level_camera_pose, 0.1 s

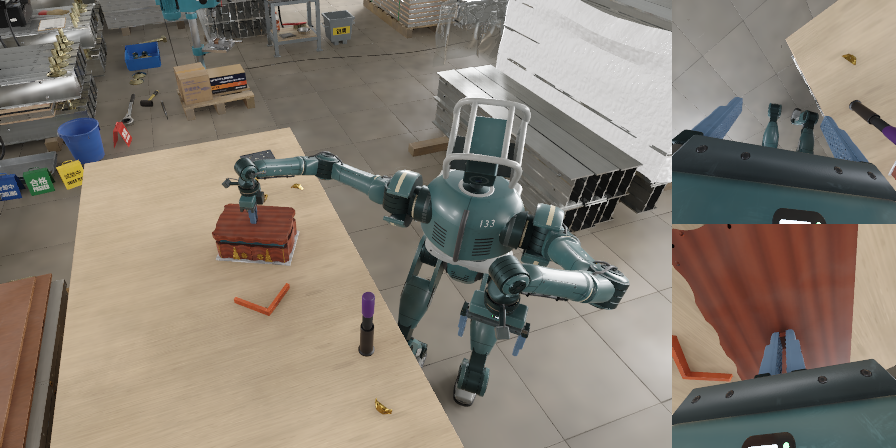R -306 1059 1285, -1 100 2, 12 -2 99, 7. L 326 890 643, 0 100 0, -90 0 44, 110. Base. Camera 1185, -1 65 76, 100 2 0
R423765571499600502512498599007 L581722411500600500410500544110 B500500500

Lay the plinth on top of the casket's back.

R423767572498600504513496599000
